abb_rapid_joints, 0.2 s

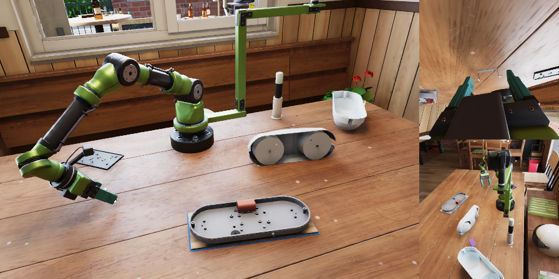R joints 49 57 -10 69 -28 114 -38, 248 -327 34, -31 53 -79, -86 -51 0, 77. Camera 967 -203 556, -84 24 -49, 30 95 -5
MoveAbsJ [49.1,57.1,-9.6,68.6,-28.2,113.6,-38.4], vmax, fine, tool0;
g_MoveTo 76.5;

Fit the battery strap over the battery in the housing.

MoveAbsJ [49.1,57.5,-9.5,68.5,-27.9,113.2,-38.2], vmax, fine, tool0;
